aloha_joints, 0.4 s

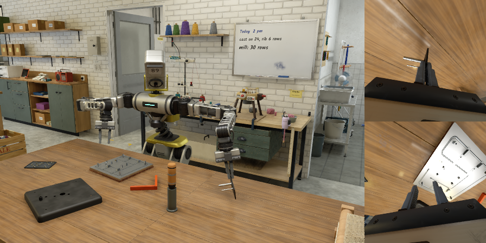R joints 84 48 -81 127 78 -89 40, 384 -135 145, 22 8 -97, -62 78 -8, 38. L joints 74 86 -77 72 77 -78 17, 386 654 109, 9 25 -96, -49 85 17, 4. Torso joints 342. Base. Camera 1572 1087 666, -84 -49 -24, -50 86 0
[1.290, 1.493, -1.348, 1.265, 1.338, -1.364, 0.305, 0.04, 1.471, 0.833, -1.417, 2.220, 1.365, -1.555, 0.693, 0.35, 0.342, 0.000, 0.000, 0.000]

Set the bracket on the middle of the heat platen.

[1.292, 1.491, -1.312, 1.408, 1.543, -1.470, 0.221, 0.00, 1.485, 0.704, -1.466, 2.218, 1.243, -1.466, 0.564, 0.43, 0.343, 0.000, 0.000, 0.000]
